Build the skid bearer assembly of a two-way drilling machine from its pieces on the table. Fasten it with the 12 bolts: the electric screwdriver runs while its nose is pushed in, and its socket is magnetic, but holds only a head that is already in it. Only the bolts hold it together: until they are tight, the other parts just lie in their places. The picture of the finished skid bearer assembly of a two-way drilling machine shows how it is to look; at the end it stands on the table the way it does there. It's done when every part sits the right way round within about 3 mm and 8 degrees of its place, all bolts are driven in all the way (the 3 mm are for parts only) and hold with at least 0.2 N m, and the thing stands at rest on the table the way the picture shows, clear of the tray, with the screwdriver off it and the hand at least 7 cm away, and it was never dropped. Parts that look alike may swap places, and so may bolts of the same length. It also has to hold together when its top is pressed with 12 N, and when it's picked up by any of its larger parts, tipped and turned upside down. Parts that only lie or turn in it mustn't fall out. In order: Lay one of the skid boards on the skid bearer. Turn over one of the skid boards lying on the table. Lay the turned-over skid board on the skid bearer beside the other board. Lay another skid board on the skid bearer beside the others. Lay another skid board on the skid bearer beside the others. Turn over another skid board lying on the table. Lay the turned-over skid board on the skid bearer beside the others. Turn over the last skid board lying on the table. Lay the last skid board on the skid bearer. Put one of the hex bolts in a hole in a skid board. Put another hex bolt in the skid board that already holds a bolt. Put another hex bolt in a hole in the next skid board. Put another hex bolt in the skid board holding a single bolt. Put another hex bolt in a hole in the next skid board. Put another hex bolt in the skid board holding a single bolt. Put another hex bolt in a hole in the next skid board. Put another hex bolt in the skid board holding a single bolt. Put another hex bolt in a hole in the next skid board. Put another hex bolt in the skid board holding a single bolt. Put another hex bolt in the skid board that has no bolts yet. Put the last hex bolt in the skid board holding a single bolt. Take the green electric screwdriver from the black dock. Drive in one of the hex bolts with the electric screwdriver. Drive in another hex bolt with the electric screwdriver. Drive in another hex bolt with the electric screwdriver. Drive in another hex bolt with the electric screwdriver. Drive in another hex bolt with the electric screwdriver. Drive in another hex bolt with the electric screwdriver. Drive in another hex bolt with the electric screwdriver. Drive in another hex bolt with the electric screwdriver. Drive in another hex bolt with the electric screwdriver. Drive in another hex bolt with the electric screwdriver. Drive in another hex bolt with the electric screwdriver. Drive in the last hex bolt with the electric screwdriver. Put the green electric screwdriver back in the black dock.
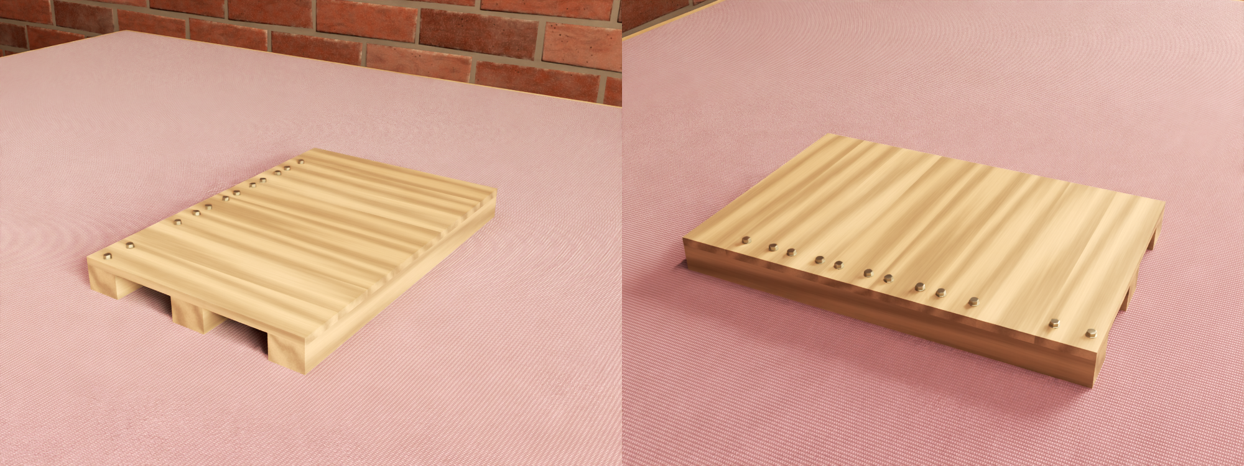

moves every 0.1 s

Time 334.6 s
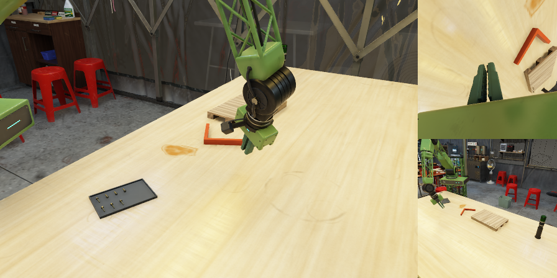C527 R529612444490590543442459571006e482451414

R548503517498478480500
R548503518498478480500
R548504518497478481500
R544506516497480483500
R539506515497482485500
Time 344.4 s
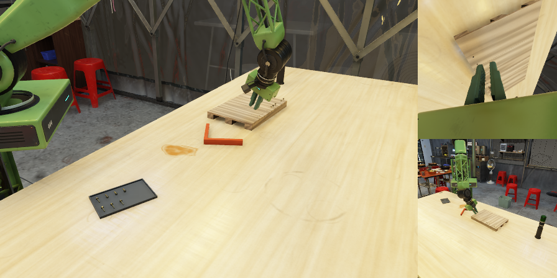C527 R542613528482589543432458560012e502453488

R467498466497524520500
R467498467497524520500
R468499467497524521500
R469499467497524521500
R470499468496523521500
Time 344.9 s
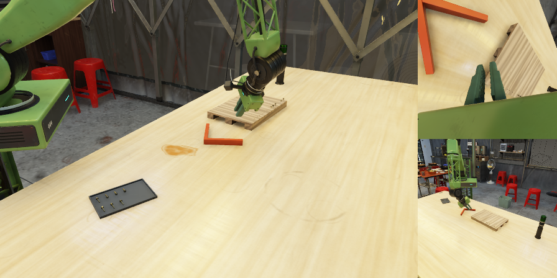C527 R524612510471582549483445582012e503450473

R471498469496523521500
R471499470496523521500
R471498470496522521500
R472499470496522521500
R473501471496522522500
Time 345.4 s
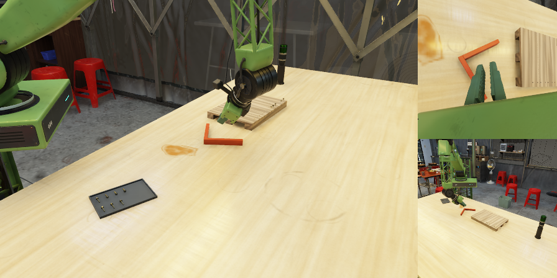C527 R508610494463573557539456581012e506451457

R473503471497521522500
R473503472497521522500
R474504472497521523500
R475505474497520523500
R478506477497517520500
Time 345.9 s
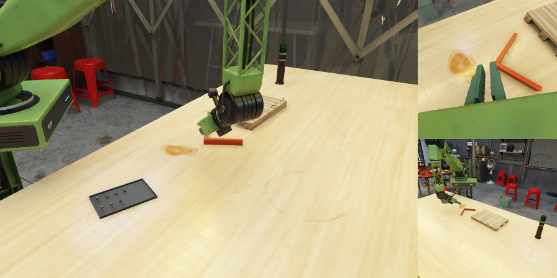C527 R494612480460560569580486558012e510459437

R482503481498514516500
R489502489499508510500
hold
hold
hold
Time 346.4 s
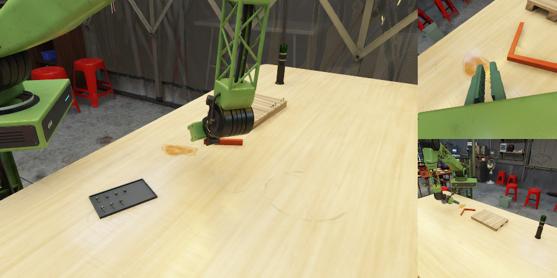C527 R489613475461556573588500547012e512462429

hold
B497497500
B491490501
B483481502
B476473504
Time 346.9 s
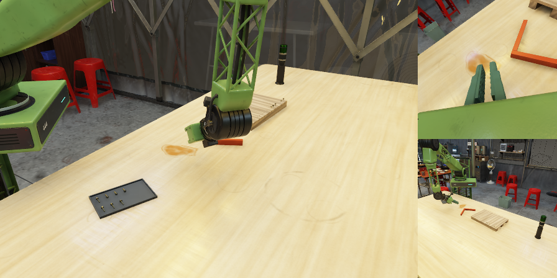C527 R486613471460556573588500548012e509462425

B469466505
B464460505
B460455505
B456452506
B454451506
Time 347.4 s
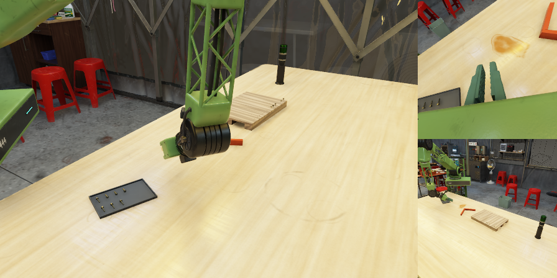C527 R470613448459556572587500549012e494462403

B454451506
B455453506
B458455506
B462459505
B466466504
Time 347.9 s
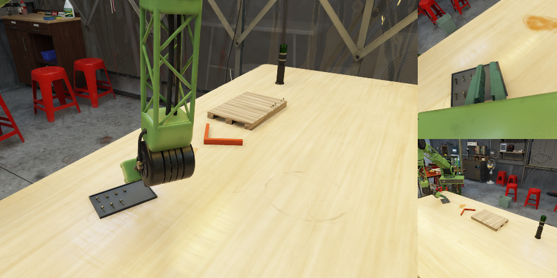C527 R451613422457556571586500551012e476462377

B472472504
B479478503
B487487502
B495495501
hold
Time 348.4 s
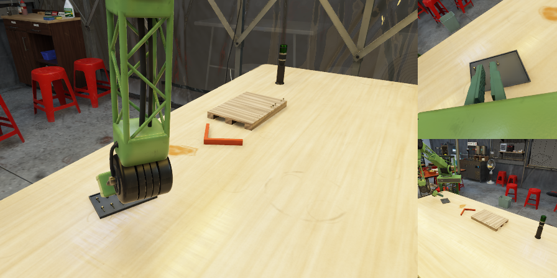C527 R443613412457556571585500552012e469462367

hold
hold
hold
hold
hold
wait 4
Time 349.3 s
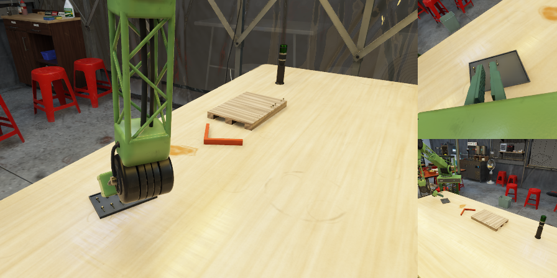C527 R443613412457556571585500552012e469462367

R500506500
R500517500
R500523500
R500522500
R500514500
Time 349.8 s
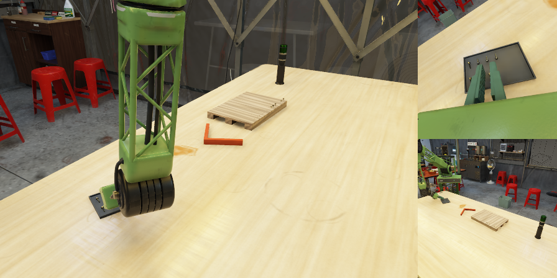C527 R443622412457555571585500552012e473470367

R499507500
hold
R500500500
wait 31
R499500501
R498500503
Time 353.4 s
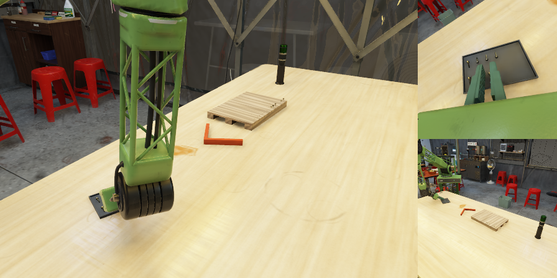C527 R443623412457556571585500552012e474472367

R497501504
R497501505
R497501505
R497501505
R497501505
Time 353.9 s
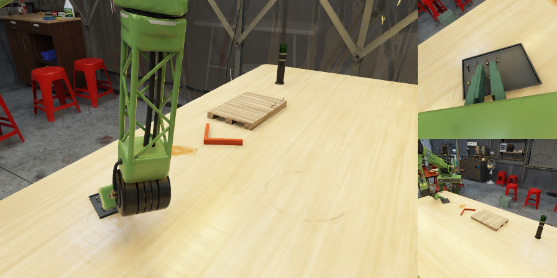C527 R441623415457556571585500552012e475473370

R497501505
R497501505
R497501504
R497500504
R497500505
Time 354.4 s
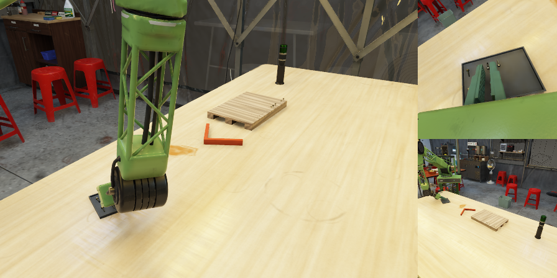C527 R440623418457556571585500552012e475473372

R497501505
R497501505
R497501504
R497502503
R499504502
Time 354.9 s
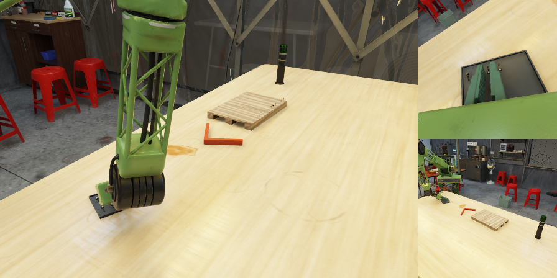C527 R438624420457556571585500552012e475474374

R500505501
R500504500
R500504500
R500503500
R500504500
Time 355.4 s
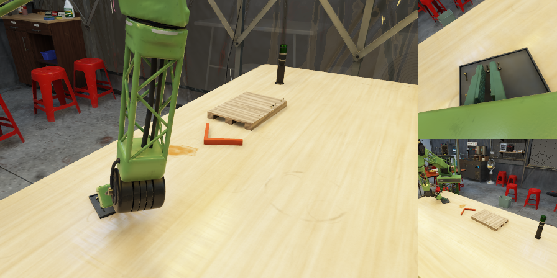C527 R438626420457556571585500552012e476476375

R500500500
hold
hold
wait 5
R500501500500500500488
hold
